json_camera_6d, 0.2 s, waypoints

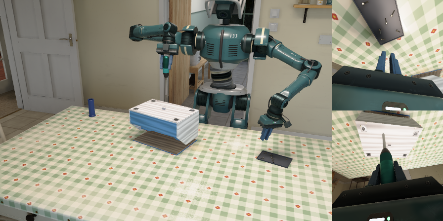R -3 -230 1589, -12 99 -6, 96 10 -26, 34. L 485 133 1482, -16 85 51, -94 2 -34, 12. Base. Camera 757, 0 -93 -36
{"right": {"position": [-0.003, -0.230, 1.589], "rotation": [0.254, 0.090, 0.963, 0.960, 0.099, -0.262], "gripper": 0.034}, "left": {"position": [0.485, 0.133, 1.482], "rotation": [0.304, 0.531, -0.791, -0.938, 0.024, -0.345], "gripper": 0.012}, "base": [0.000, 0.000, 0.000]}

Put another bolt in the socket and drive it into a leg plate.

{"right": {"position": [-0.037, -0.234, 1.605], "rotation": [0.219, 0.087, 0.972, 0.970, 0.085, -0.226], "gripper": 0.001}, "left": {"position": [0.501, 0.151, 1.481], "rotation": [0.564, 0.392, -0.727, -0.822, 0.181, -0.540], "gripper": 0.012}, "base": [0.000, 0.000, 0.000]}
